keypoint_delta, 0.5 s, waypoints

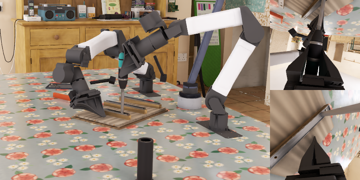R -106 445 1548, 42 79 -45, 41 -61 -68, 0. L -35 294 1547, -84 53 11, -13 2 -99, 34. Camera 473, 0 22 98, 100 -2 0

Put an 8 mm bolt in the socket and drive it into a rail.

R500500500500501500500501500 L494497504506505505502507487
